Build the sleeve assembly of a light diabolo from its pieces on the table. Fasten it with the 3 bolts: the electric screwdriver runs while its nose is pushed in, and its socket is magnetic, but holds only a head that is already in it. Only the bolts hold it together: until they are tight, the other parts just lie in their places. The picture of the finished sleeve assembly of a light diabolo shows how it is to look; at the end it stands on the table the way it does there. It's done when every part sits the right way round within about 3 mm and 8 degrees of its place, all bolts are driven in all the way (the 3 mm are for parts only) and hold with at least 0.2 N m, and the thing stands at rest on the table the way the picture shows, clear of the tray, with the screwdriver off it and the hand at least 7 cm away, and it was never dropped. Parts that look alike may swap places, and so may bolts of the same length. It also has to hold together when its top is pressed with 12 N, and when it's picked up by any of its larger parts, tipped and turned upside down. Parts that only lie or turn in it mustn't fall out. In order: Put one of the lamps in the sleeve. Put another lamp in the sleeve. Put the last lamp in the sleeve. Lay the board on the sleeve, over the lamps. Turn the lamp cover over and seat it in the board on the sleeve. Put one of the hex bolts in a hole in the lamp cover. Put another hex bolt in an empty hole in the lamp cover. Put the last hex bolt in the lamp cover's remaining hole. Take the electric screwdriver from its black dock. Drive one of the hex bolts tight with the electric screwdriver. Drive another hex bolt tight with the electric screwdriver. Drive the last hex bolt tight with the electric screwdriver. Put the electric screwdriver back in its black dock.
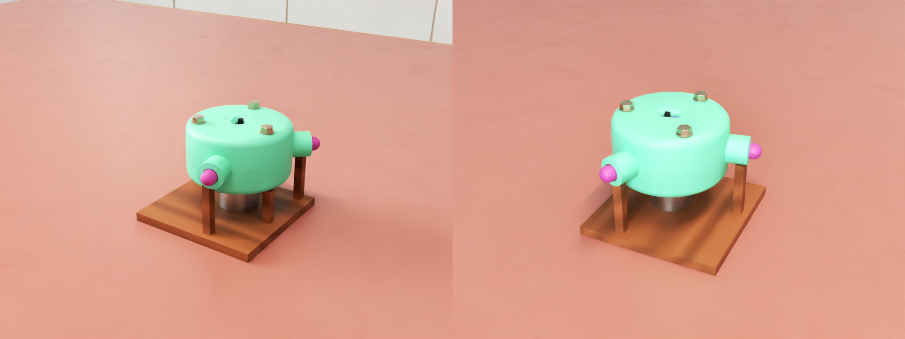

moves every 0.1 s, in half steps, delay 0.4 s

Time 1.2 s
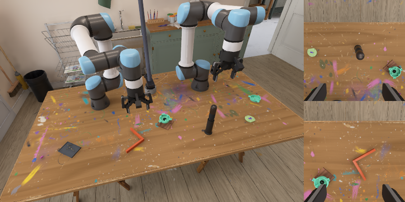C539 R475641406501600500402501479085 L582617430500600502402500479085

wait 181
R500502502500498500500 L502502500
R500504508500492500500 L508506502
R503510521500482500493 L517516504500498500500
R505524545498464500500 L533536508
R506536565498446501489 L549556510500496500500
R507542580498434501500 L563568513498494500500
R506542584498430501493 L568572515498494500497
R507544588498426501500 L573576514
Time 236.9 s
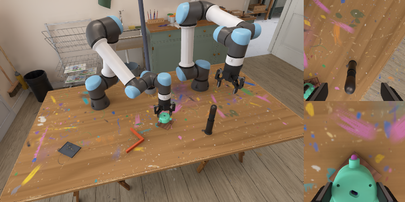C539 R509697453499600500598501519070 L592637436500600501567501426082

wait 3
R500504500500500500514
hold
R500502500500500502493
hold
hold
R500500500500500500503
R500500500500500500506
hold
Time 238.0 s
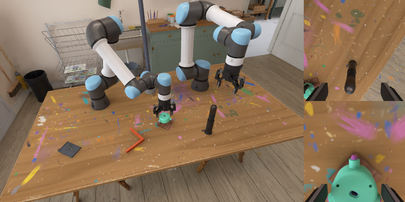C539 R509697453499600500598501519074 L592637436500600501567501426082

R500500500500500500503
hold
hold
R500494500
R500484500
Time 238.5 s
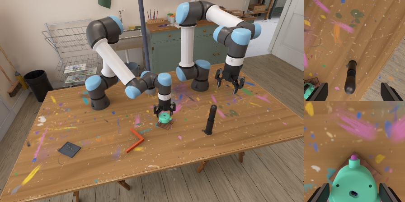C539 R509697453499600500598501519078 L592637436500600501567501426082

R500470500
R500456500
R500456500
R500468500
R500482500
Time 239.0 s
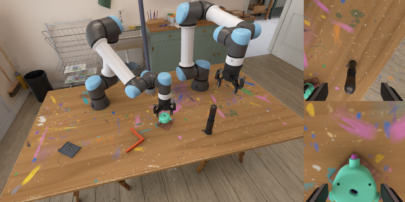C539 R509696453499600500598501519081 L592637436500600501567501426082

hold
hold
hold
hold
hold
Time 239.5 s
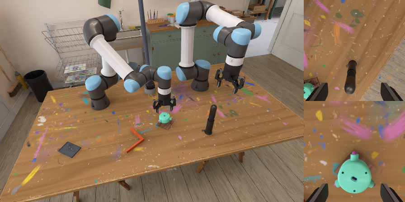C539 R509687453499600500598501519081 L592637436500600501567501426082

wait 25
R500500500500502500500
R495500497500504500500
R483498494500510500500
R462496487500522500500
R439492479500534500500
R421492470500544500500
R410490465500550500496
R406490462500552500500
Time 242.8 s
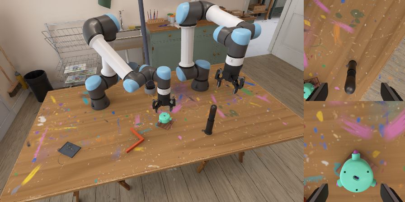C539 R507686452499600500599501515081 L592637436500600501567501426082

R406488464500554500500
R403490466500554502500
R401492467500554502496
R405498468500554502500
R407500467500552502500
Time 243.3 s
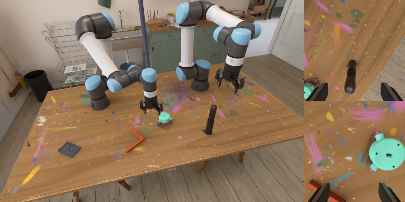C539 R487684444500600501597500474077 L592637436500600501567501426082

R405502466499554504500
R405500466499554504495
R403502466500554502500
R403504466500552502500
R403502466500552502500
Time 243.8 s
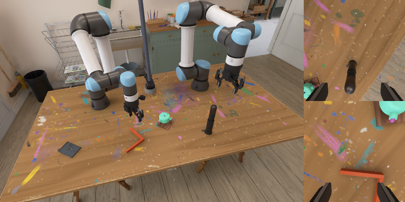C539 R461682435501600501572500430073 L592637436500600501567501426082

R402500463500554502496
R400500463500554502500
R402500463500554502500
R402500463500554502500
R400500461500554502496
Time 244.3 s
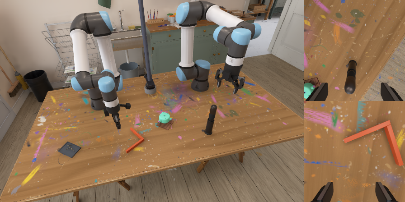C539 R436683425501600500530500405068 L592637436500600501567501426082

R402500461500554502500
R404500462500552502500
R406504462500552502500
R408506463501554502500
R408506463501554502500
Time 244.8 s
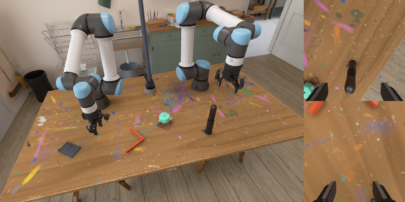C539 R409683415502600500479500402060 L592637436500600501567501426082

R404504462500552502500
R411502468500548502500
R422502474500544502500
R447502483500530502500
R468500488500516502500
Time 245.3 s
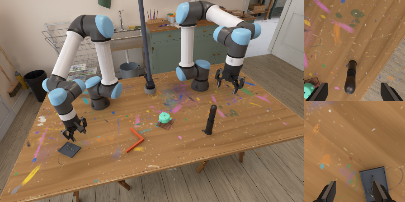C539 R384684404502600500434501425060 L592637436500600501567501426082

R487500495500506502500
hold
hold
hold
hold
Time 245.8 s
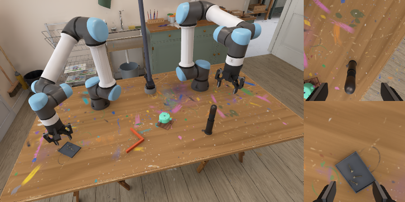C539 R366684398501600500413501450060 L592637436500600501567501426082

R500500500
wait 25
R500500500500504500500
R500498502499508498500
R499496504498518493496
R498494508495536488500
R499494512492554484494
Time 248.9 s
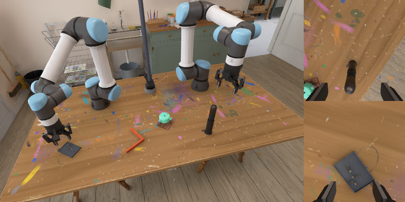C539 R366684398501600500413500450060 L592637436500600501567501426082

R496494516493564480500
R496498516496568474495
R499504514498568473500
R500512510501568471496
R501516506503566470500
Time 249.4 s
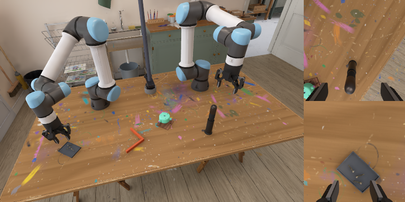C539 R365683400508600495403506475052 L592637436500600501567501426082

R500518502504564468496
R500520500506564467500
R502522500511564464495
R502522500513562462500
R502520500515562463496
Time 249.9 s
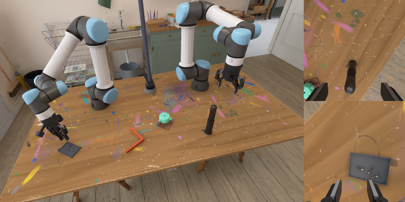C539 R365685403526595483412531537043 L592637436500600501567501426082

R501520502518560461500
R501520502518558459496
R501520502521556458500
R501520502523554456495
R500520502526552455500
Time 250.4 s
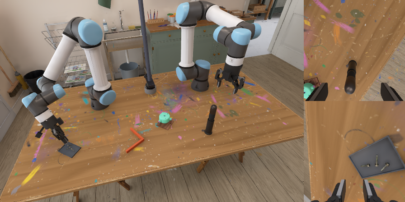C539 R365690403543586472462545581030 L592637436500600501567501426082

R500520502526548455496
R501522502525544457500
R502524500521534464500
R500528500516522475500
R498526500509512488500
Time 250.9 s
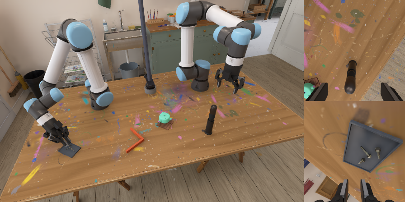C539 R365696404558572462525528593021 L592637436500600501567501426082

R498520500
R498512500
R500504500500500500500
hold
hold
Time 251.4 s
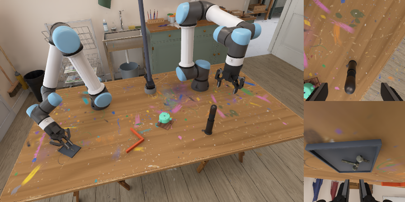C539 R365703404566562457554500584017 L592637436500600501567501426082

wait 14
R500502500
R500506500498502500500
R502508500499502498500
R504508501499502498500
R502510500
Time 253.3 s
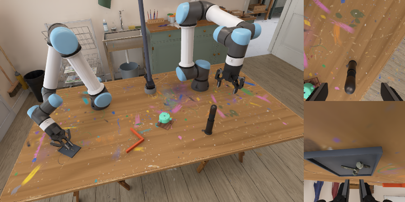C539 R365704404566561457555500584017 L592637436500600501567501426082

R500510500
R500510500
R502508500
R502506500
R500504500
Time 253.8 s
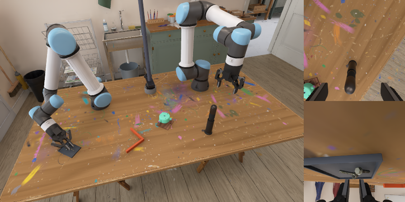C539 R365706404566560455556500583017 L592637436500600501567501426082

hold
R500500500
hold
hold
hold
hold
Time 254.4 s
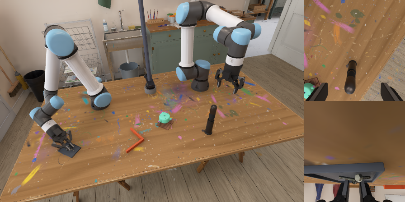C539 R365708404566560455556500583017 L592637436500600501567501426082

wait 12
R500500500500500500490
hold
hold
hold
R500500500500500500497
hold
R500500500500500500497
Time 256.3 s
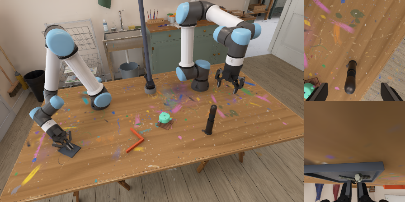C539 R365708404566560455556500583008 L592637436500600501567501426082

R500500500500500500497
R500500500500500500497
R500500500500500500497
R500500500500500500497
R500500500500500500497
R500500500500500500497
R500500500500500500497
R500500500500500500497
R500500500500500500497
R500500500500500500497
R500500500500500500497
hold
R500500500500500500497
hold
hold
hold
R500500500500500500497
hold
R500500500500500500497
hold
hold
R500500500500500500497
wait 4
R500500500500500500497
hold
hold
R500498500
R500494500
R508482502497496503500
R522470503492490508500
R544464507484480517500
R567464512474470522497
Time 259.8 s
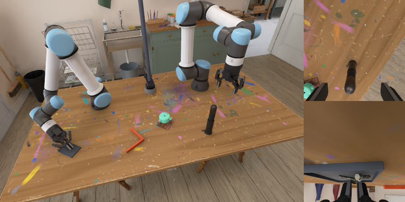C539 R365707404566560455556500583008 L592637436500600501567501426082

R584468517468462529497
R593472517465456533500
R597474516463454532497
R599474516463452532500
R597474516464452530500
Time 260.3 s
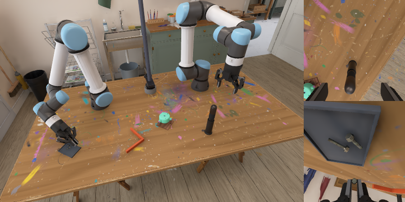C539 R376699406565563457539521590008 L591637436500600501567501426082

R601472517464452528500
R601472517466452529500
R599470516464450528500
R597470516465448526500
R597472518467448527500
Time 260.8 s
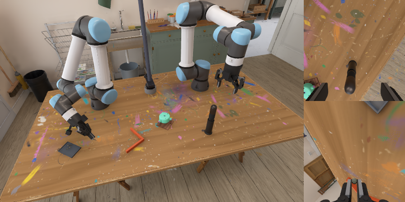C539 R403692410562569462488555582008 L592637436500600502567501426082

R597474524467448527500
R596478530467446525500
R593486540468446523500
R593494548468446523500
R590498551470446523500
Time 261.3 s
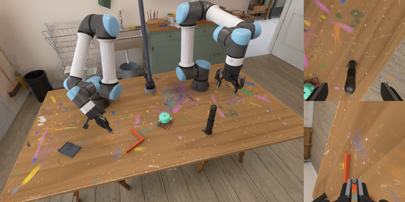C539 R430684416559574468440566544008 L592637436500600502567501426082

R588498551470446521500
R590498551470444521500
R590500551470442519500
R590500553470442519500
R590496553470442519500
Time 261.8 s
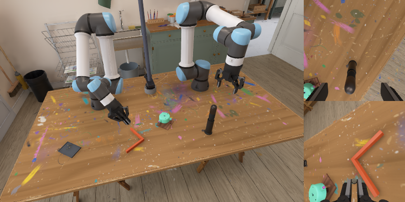C539 R456681428555579474417554488008 L592637436500600502567501426082

R588496551473442518500
R588496551475442517500
R587500548475444517500
R579506540478450513500
R559514529484462508500
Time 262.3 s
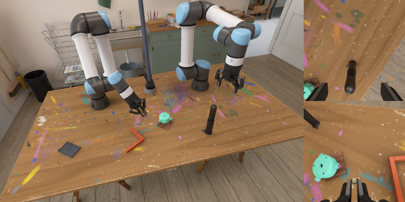C539 R480681442552583480430527433008 L592637436500600501567501426082

R533520518491478504500
R514520510496488501500
R504514501
R500508498
hold
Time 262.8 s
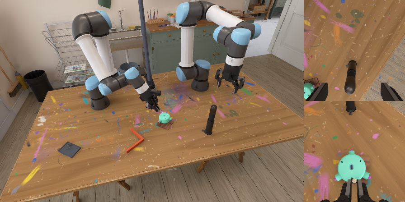C539 R500682454549586485464504407008 L591637436500600501567501426082

R500500500
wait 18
R500502500500500502500
R500504500
R500506500501502504500
R498508500501502504500
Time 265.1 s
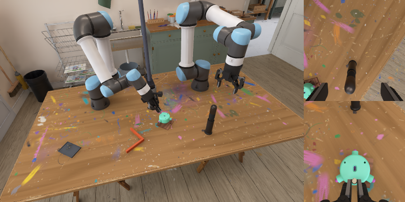C539 R501685454549586486467503406008 L592637436500600501567501426082

R498510500501500504500
R500512502
R502512500500500502500
R500512500
R500512500
